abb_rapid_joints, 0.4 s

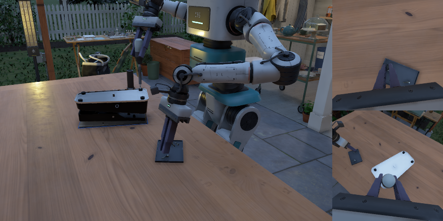R joints 110 34 -93 127 -99 71 -116, 422 -25 1044, 43 28 -86, 55 -84 0, 37. L joints 30 68 -43 108 58 -74 40, 457 387 801, 26 3 -96, 11 -99 0, 11. Torso joints 361. Base. Camera 754 1157 1282, -34 -86 -38, -93 37 0
T_ROB_R: MoveAbsJ [110.0,34.2,-92.9,127.0,-99.2,71.5,-115.9], vmax, fine, tool0;
T_ROB_R: g_MoveTo 36.8;
T_ROB_L: MoveAbsJ [29.6,67.8,-42.8,108.1,58.5,-74.0,40.0], vmax, fine, tool0;
T_ROB_L: g_MoveTo 10.7;
Set_torso [361.0];
Set_base [0.0,0.0,0.0];

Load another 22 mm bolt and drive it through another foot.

T_ROB_R: MoveAbsJ [109.7,33.9,-93.2,127.2,-99.6,71.6,-115.6], vmax, fine, tool0;
T_ROB_R: g_MoveTo 0.0;
T_ROB_L: MoveAbsJ [29.6,67.9,-42.8,108.3,58.5,-74.0,40.1], vmax, fine, tool0;
Set_base [0.0,-0.1,0.0];
